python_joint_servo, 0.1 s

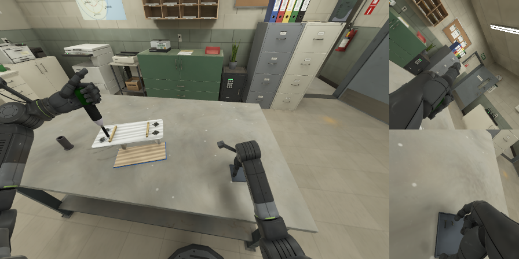R joints 27 1 -17 101 -8 -104 36, 488 -143 803, -19 7 -98, 91 -37 -20, 47, tips 16 4 123, 15 89 124, 6 44 74, -10 40 66, -21 39 60. L joints 23 58 15 87 134 -63 28, 470 392 1190, 5 -100 6, -99 -6 -12, 0, tips 65 -95 80, 21 -40 76, 5 -39 77, -11 -36 75, -29 -44 76. Torso joints 278. Base. Head 7 38. Camera 104 14 1377, 75 10 -65, 13 -99 0
right.servo_j([0.474, 0.025, -0.304, 1.764, -0.133, -1.814, 0.624])
right.gripper.move(0.047)
right.move_thumb(0.016, 0.004, 0.123)
right.move_index(0.015, 0.089, 0.124)
right.move_middle(0.006, 0.044, 0.074)
right.move_ring(-0.010, 0.040, 0.066)
right.move_little(-0.021, 0.039, 0.060)
left.servo_j([0.410, 1.020, 0.260, 1.515, 2.342, -1.092, 0.485])
left.gripper.move(0.000)
left.move_thumb(0.065, -0.095, 0.080)
left.move_index(0.021, -0.040, 0.076)
left.move_middle(0.005, -0.039, 0.077)
left.move_ring(-0.011, -0.036, 0.075)
left.move_little(-0.029, -0.044, 0.076)
torso.move(0.278)
base.move(0.000, 0.000, 0.000)
head.move(0.129, 0.659)

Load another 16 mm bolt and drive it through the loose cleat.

left.servo_j([0.406, 1.023, 0.261, 1.520, 2.339, -1.092, 0.483])
left.gripper.move(0.001)
left.move_thumb(0.064, -0.096, 0.080)
left.move_index(0.022, -0.041, 0.071)
left.move_middle(0.005, -0.041, 0.071)
left.move_ring(-0.011, -0.036, 0.071)
left.move_little(-0.029, -0.043, 0.074)
